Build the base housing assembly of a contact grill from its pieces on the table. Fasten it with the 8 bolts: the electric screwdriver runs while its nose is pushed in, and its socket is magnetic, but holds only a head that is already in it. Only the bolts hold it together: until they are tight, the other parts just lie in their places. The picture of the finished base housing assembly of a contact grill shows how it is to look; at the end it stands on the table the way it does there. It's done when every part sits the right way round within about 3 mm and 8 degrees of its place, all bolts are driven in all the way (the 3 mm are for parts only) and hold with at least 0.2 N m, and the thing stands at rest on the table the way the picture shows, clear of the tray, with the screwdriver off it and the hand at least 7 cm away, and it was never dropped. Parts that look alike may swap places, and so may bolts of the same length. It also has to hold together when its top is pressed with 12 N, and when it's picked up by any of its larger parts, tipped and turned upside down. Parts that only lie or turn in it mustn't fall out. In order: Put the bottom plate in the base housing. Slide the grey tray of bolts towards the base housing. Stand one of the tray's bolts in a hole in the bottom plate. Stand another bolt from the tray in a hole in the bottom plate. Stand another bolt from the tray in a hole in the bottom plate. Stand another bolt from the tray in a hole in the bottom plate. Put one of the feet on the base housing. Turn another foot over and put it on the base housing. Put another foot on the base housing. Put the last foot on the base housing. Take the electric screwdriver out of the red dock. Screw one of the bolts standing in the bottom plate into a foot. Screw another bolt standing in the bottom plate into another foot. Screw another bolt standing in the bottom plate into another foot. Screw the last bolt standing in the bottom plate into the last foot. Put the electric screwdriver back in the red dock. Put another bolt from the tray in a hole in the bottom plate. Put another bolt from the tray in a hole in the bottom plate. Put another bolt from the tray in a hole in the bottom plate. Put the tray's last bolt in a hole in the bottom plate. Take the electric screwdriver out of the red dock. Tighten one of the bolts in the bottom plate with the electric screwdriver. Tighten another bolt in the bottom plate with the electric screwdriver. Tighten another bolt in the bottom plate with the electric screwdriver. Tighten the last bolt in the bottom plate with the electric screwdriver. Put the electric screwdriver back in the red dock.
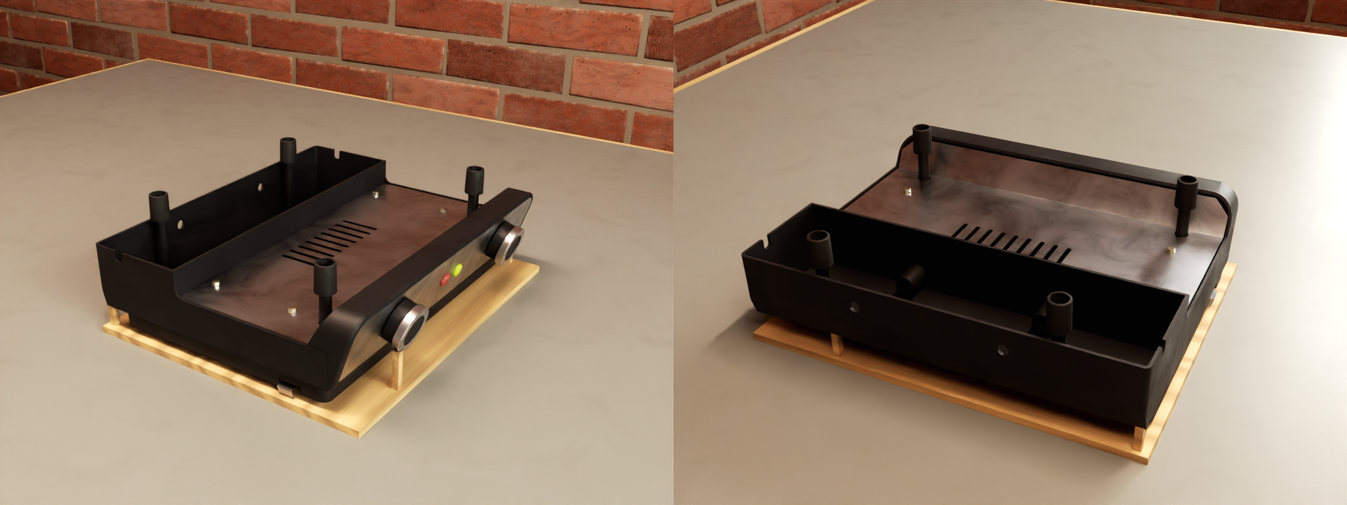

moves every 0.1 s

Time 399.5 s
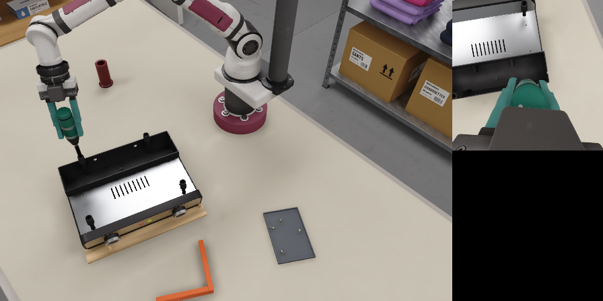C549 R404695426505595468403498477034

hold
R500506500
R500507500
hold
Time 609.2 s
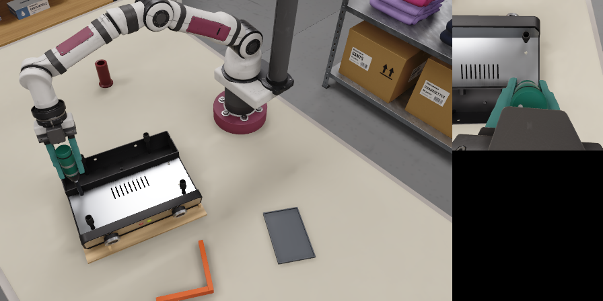C549 R407704404509596472408498462034

hold
hold
hold
R500506500
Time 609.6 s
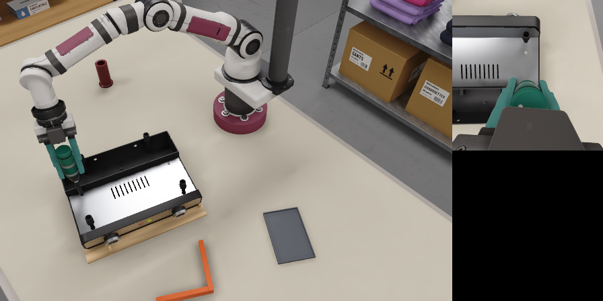C549 R407704404509596472408498462034

hold
hold
R500506500
hold
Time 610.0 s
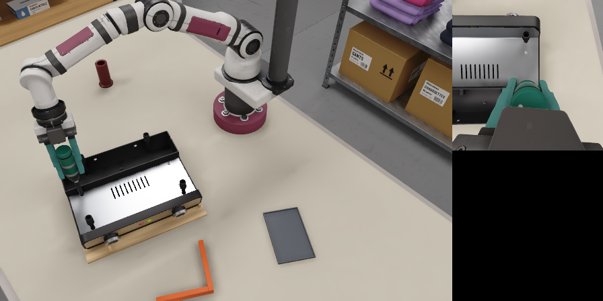C549 R407704404509596472408498462034

R500507500
hold
hold
R500506500
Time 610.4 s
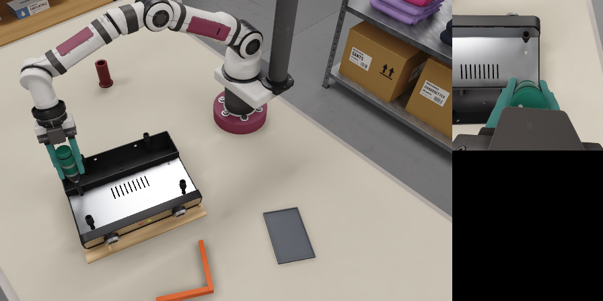C549 R407704404509596472408498462034

hold
hold
R500506500
R500507500
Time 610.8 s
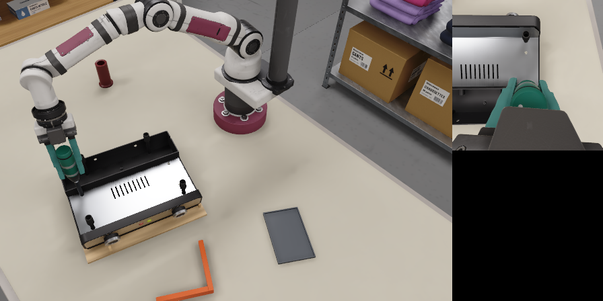C549 R407705404509596472408498462034

hold
hold
R500506500
hold
